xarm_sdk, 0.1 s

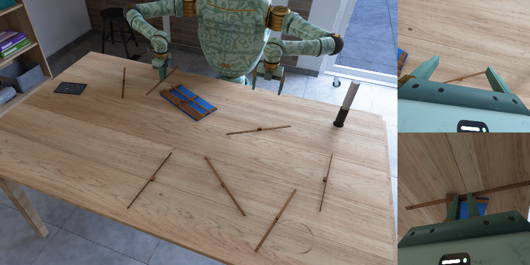R 439 -259 73, 0 0 -100, -99 13 0, 17. L 439 280 133, 0 0 -100, 0 100 0, 110. Base. Camera 1651 402 948, -68 -26 -68, -36 93 1
right.set_servo_cartesian([439.2, -259.4, 72.7, -179.9, 0.0, -97.4])
right.set_gripper_position(130)
left.set_servo_cartesian([438.6, 279.6, 132.6, 179.9, -0.2, -179.9])
left.set_gripper_position(850)
base.move(0.0, 0.0, 0.0)

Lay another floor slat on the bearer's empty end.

right.set_servo_cartesian([439.7, -254.1, 72.2, -180.0, 0.0, -95.4])
right.set_gripper_position(0)
left.set_servo_cartesian([438.7, 279.7, 132.6, 179.9, -0.2, -179.9])
